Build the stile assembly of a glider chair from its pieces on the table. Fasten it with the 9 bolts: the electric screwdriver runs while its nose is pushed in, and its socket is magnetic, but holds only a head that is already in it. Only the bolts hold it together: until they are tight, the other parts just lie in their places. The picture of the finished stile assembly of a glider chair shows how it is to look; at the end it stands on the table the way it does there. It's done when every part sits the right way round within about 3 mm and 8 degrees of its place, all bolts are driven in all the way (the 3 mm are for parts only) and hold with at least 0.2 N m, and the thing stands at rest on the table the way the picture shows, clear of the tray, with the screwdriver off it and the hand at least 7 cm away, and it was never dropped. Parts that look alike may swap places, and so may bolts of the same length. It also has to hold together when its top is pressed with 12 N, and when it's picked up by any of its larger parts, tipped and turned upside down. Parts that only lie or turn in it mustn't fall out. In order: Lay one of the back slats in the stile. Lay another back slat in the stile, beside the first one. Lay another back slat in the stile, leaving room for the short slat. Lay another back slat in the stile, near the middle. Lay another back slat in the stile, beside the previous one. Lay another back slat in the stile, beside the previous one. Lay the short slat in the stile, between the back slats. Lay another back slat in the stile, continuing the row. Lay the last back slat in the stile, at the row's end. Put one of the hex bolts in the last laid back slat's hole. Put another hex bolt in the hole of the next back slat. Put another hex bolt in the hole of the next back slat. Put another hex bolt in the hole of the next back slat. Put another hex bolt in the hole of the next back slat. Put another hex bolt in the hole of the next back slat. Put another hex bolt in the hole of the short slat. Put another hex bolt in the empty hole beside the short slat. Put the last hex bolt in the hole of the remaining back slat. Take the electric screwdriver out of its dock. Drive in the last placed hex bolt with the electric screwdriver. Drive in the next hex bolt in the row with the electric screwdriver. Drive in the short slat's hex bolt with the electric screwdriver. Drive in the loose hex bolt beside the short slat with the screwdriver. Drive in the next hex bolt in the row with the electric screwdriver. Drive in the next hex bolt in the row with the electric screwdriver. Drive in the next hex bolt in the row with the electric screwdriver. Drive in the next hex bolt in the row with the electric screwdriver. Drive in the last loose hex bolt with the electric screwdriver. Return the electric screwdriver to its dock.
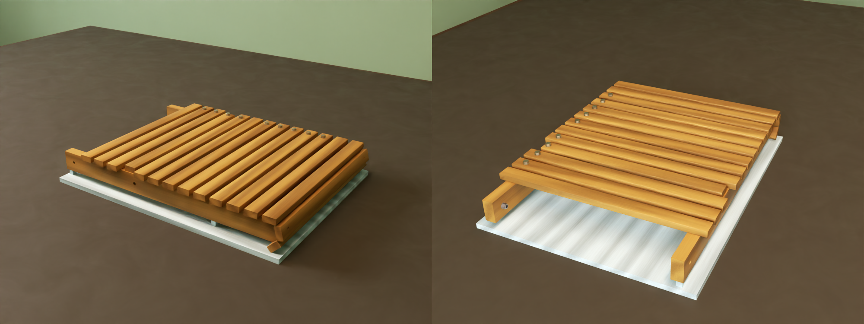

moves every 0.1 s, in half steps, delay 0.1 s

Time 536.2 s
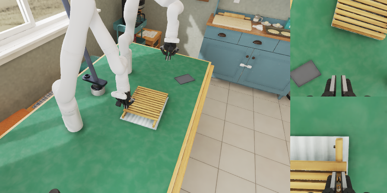C542 R479709447508599507406505534006e441558439 L547661518500600501400500506008e488551560

hold
hold
hold
hold
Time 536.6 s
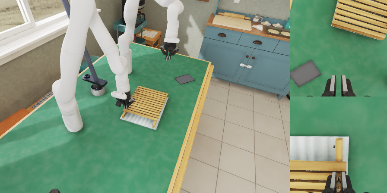C542 R479709447508599507406505534006e441558439 L547661518500600501400500506008e488551560

hold
hold
R501502502
R501506502
